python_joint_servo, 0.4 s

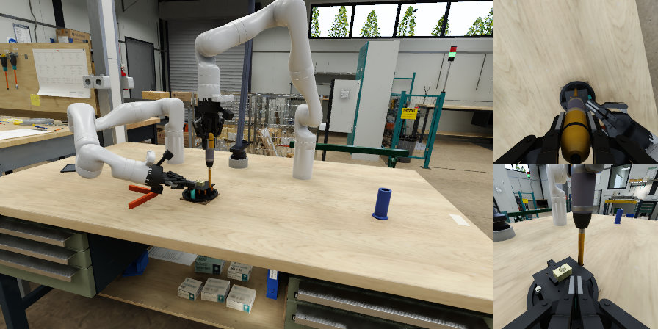R joints -22 94 -72 69 14 74 104, 474 -40 67, -57 75 -34, 80 60 0, 2. L joints 27 30 -18 86 10 66 63, 437 24 215, 0 0 -100, 94 -34 0, 30. Camera 1278 377 410, -93 -24 -29, -26 96 3
right.servo_j([-0.382, 1.645, -1.263, 1.212, 0.237, 1.291, 1.813])
right.gripper.move(0.002)
left.servo_j([0.479, 0.522, -0.317, 1.498, 0.173, 1.149, 1.094])
left.gripper.move(0.030)

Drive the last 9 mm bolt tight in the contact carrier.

right.servo_j([-0.381, 1.646, -1.258, 1.213, 0.243, 1.286, 1.813])
right.gripper.move(0.003)
left.servo_j([0.479, 0.525, -0.317, 1.505, 0.173, 1.139, 1.093])
left.gripper.move(0.020)
